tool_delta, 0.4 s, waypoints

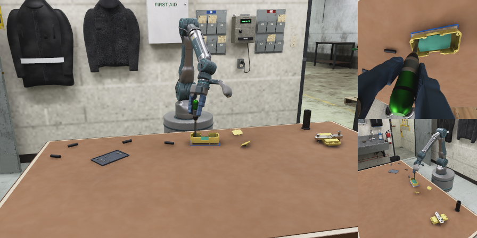R 87 395 1434, -22 91 -35, 85 0 -53, 30. Base. Camera 550, -1 28 96, 100 2 0

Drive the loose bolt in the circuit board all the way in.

R501500504500499499470 B500501500
